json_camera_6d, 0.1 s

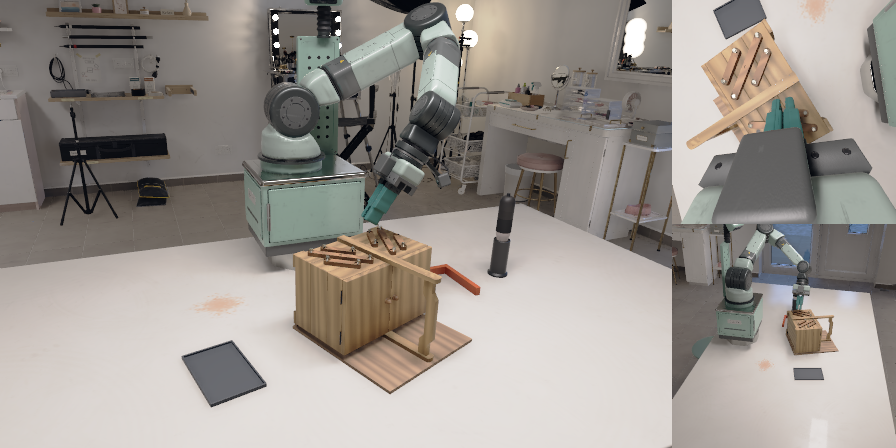R 70 -16 987, -52 84 14, -33 -35 88, 6. Camera 549, 2 -94 -35
{"arm": {"position": [0.070, -0.016, 0.987], "rotation": [-0.785, -0.414, -0.460, -0.330, -0.349, 0.877], "gripper": 0.006}}

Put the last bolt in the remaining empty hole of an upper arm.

{"arm": {"position": [0.078, -0.016, 0.991], "rotation": [-0.724, -0.499, -0.475, -0.334, -0.349, 0.876], "gripper": 0.000}}
